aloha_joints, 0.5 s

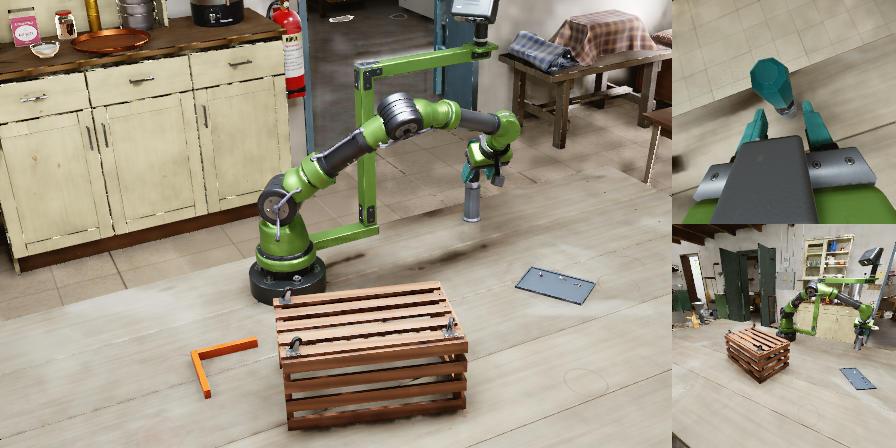R joints -53 50 46 78 -13 68 -105, -54 527 133, -61 11 -78, 18 98 0, 50. Camera 1514 -548 981, -81 36 -46, 42 90 -4
[-0.930, 0.868, 0.810, 1.366, -0.228, 1.178, -1.831, 0.53]

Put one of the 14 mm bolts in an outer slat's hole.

[-0.813, 0.731, 0.778, 1.489, -0.131, 1.052, -1.658, 0.53]
